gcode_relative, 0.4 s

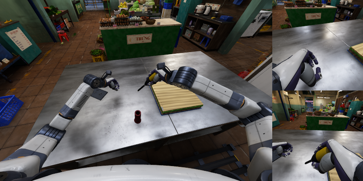R 537 -77 228, 16 56 -81, 99 -11 12, 27, tips 15 24 124, 23 65 125, 6 66 126, -10 43 56, -22 42 51. L 612 132 89, -3 -59 -81, -99 -11 12, 3, tips 18 -34 106, 18 -60 108, 7 -43 74, -10 -40 66, -21 -39 60. Base. Head 0 48. Camera 129 0 596, 67 0 -74, 0 -100 0

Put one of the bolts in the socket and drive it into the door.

T1 G91 G1 X-11.6 Y-26.3 Z-5.2 A-7.7 B1.7 C3.9 S11.7
T1 M100 (index) 0.2 1.2 0.1
T2 G91 G1 X10.9 Y28.4 Z-11.6 A8.5 B-1.0 C12.7 S3.2
